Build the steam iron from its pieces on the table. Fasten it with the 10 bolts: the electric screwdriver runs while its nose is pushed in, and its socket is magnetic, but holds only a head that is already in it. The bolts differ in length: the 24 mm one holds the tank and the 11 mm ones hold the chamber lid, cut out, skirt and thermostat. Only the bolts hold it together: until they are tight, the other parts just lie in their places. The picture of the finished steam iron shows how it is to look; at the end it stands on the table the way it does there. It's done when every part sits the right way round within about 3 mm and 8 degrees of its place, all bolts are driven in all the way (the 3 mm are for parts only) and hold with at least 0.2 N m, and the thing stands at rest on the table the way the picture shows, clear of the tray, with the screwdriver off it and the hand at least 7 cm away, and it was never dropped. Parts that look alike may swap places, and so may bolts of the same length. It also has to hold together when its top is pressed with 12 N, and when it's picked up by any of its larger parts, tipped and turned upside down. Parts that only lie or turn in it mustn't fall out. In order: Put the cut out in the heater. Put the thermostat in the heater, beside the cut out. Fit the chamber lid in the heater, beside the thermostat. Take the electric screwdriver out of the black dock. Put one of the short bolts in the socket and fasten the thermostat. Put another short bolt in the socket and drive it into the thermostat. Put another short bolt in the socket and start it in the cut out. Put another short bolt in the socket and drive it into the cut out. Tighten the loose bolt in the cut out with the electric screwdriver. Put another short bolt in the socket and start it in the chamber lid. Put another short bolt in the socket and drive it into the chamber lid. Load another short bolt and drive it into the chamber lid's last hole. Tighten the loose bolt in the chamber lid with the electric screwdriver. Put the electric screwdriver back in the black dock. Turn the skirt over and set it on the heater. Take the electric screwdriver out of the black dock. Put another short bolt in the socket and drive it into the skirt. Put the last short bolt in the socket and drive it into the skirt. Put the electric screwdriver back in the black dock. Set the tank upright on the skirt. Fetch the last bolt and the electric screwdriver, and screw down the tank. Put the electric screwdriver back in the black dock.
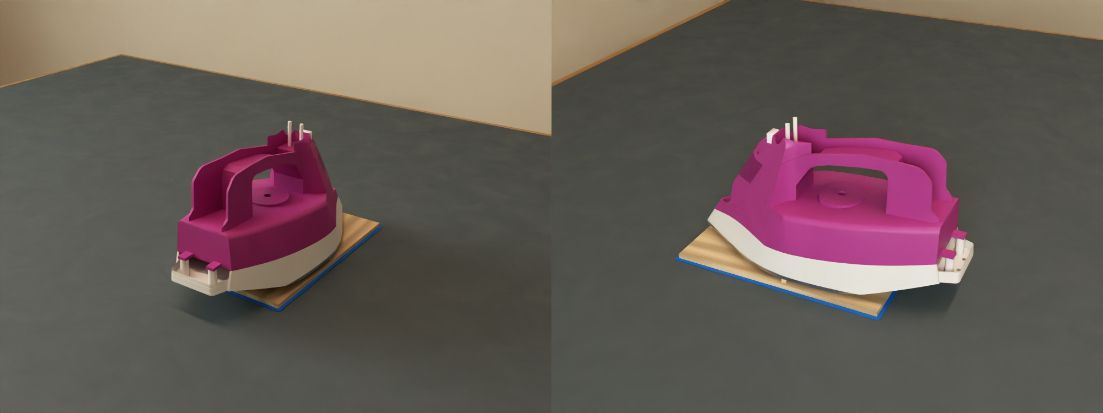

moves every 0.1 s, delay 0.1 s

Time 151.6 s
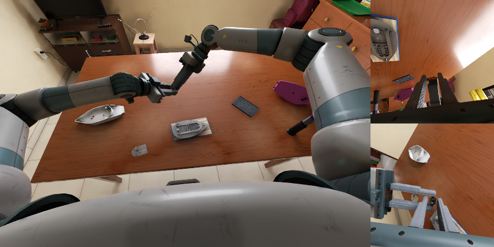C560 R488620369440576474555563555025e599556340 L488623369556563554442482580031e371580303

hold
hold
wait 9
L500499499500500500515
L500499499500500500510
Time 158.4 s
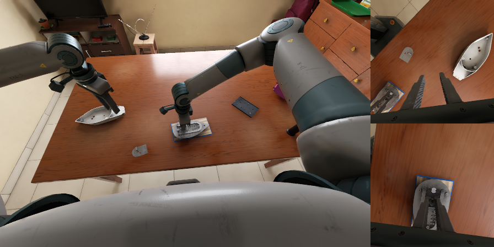C560 R499662337500600500479500598017e573554347 L421620337500600500413500549041e352552288

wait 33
R501501499
R502504499
R502507500
R502508500
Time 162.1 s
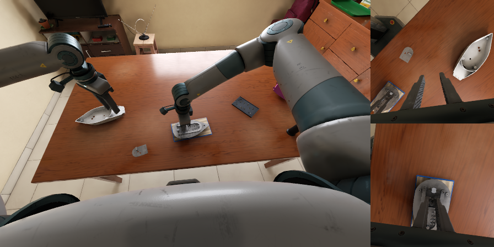C560 R499663336500600500479500598017e573554347 L421620337500600500413500549041e352552288

R502507500
R501504499
R501501499500500500500
hold
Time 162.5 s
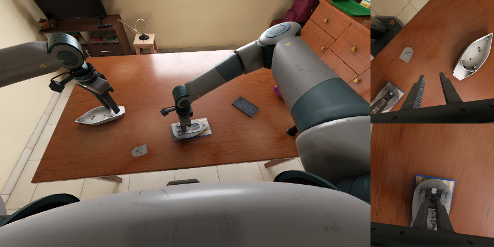C560 R499666337500600500479500598017e573556347 L421620337500600500413500549041e352552288

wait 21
R501499499500500500515
R501499499500500500506
hold
hold
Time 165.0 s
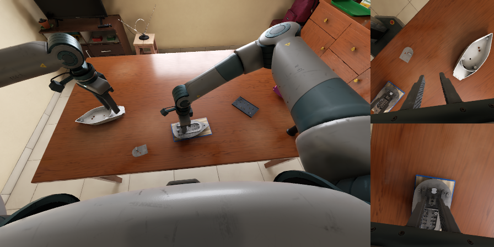C560 R499666337500600500479500598022e573556347 L421620337500600500413500549041e352552288

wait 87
R501492499 L504504494500505500500
R502483500500501500500 L508510488500512500500
R508469504500502500500 L512518480500523500500
R515458508500504500500 L514522474500532500481e500509500
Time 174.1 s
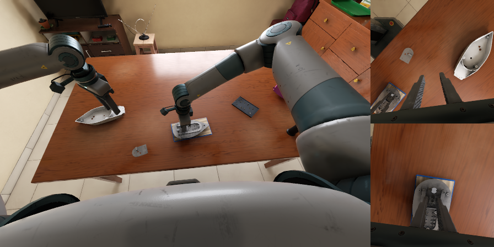C560 R500664337500600500479500598023e573555347 L422622336500600500415500553041e352553288

R524451513500505500500e530463496 L515524473500540500500
R531450517500507500500 L514522475500544500500e501509501
R535449520500509500500 L513520478500546500500
R538452521500511500500 L511521479500546500500
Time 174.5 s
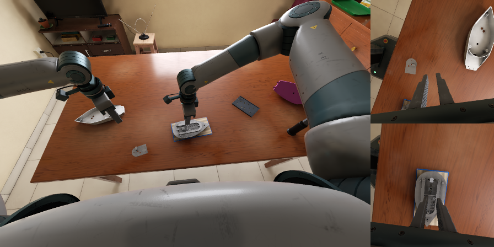C560 R506648341500600500485500599023e582543346 L427629328500600500444500583022e352554288

R539451522499512500500e542467484 L510518482500546500500
R540452522499514500500 L510517483500546500500
R540453522500515499500 L510517483500547500500
R540455523500515499500 L509517484500547500500e503506504
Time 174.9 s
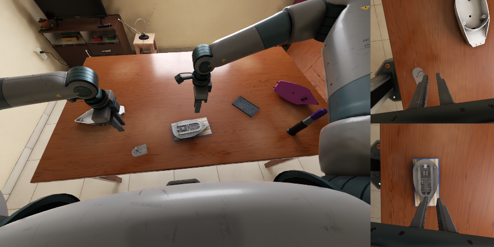C560 R518632348499600500498500600023e597531341 L430635322500600500494500600022e352558288

R541455524500515499500 L509518484500547500500
R541455525500514500500 L509519484500547500500
R542455525500513500500e531480479 L510522483500547500500
R542456524500511499500 L510525482500546500500
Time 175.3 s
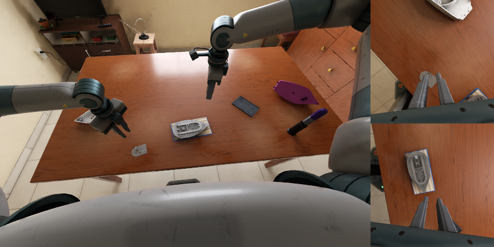C560 R532616356500600500516500599023e610523333 L432641317501600500547499588022e353560289

R542458524500509499500 L510531481500544500500
R541460522500508499500 L510536481500541500500
R536464519500506500500 L508536485500532500500
R529471515500504500500 L505532492500522500500
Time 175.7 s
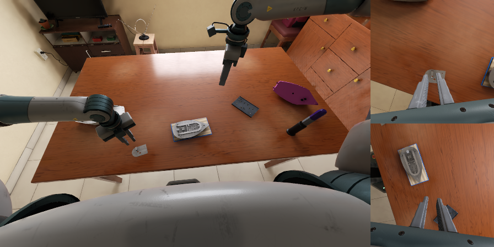C560 R546603365500600500527500596023e620518326 L436653311501600500585499553022e355566291

R518481510 L502526496
R509491505500501499500 L500522498500505500500e504509502
L499516498
L499510499
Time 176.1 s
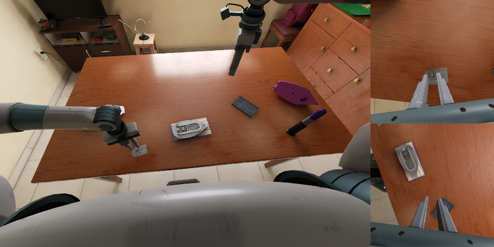C560 R553596369499600500531500595023e624517322 L437663309501600500594499535022e357571292

hold
R500499498
hold
hold
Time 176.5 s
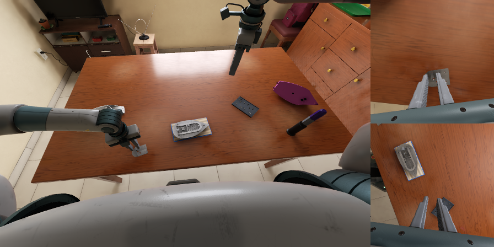C560 R553596369500600500531500595023e623517322 L437665309501600500594499535022e357572292

hold
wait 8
L500503500
L500509500
L500514500
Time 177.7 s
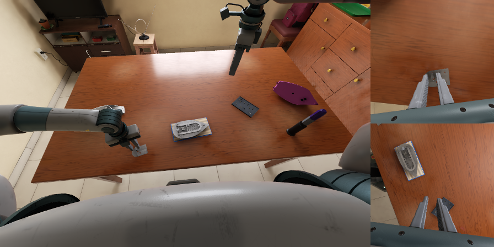C560 R553596369500600500531500595023e623517322 L436666309501600500594499535022e357572292

L500516499
L500513500
hold
L500502499
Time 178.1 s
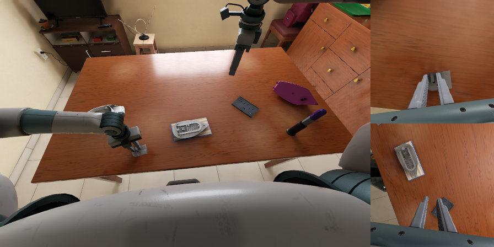C560 R553596369500600500531500595023e623517322 L436671309501600500594499535022e358575291

hold
L500499499501500500500
hold
hold
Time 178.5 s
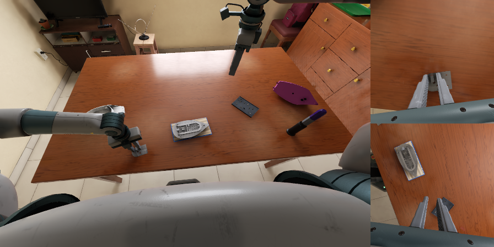C560 R553596369500600500531500595023e623517322 L436671309501600500594499535022e358576291

hold
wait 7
L500499499500500500478
hold
hold
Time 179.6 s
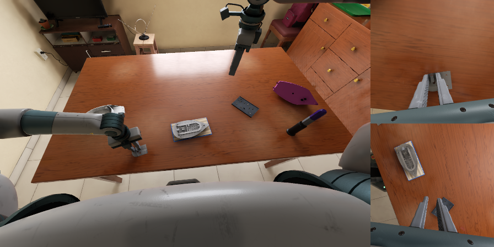C560 R553596369500600500531500595023e623517322 L436671309501600501594499535007e358576291

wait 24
L500492499
L501482500
L506471501500495500500
L514463503500489500500
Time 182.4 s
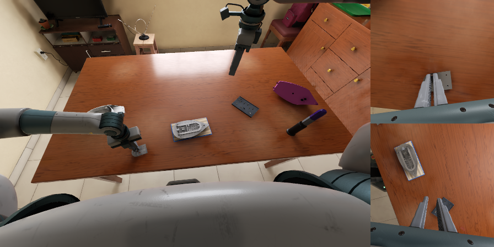C560 R553596369500600500531500595023e623517322 L436669309501600501594499535007e357575291

L528464508500478500500e518492528
Re497498500 L543468514500469500500
L551476516499461500500
L553481518499456500500
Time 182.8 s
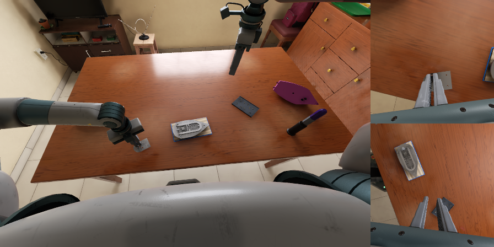C560 R553595369500600500531500595023e623516322 L444657312501600501585499553007e362571298

L549487516500453499500
L544490515501452499500
L539492512501451499500
L536493512501451500500
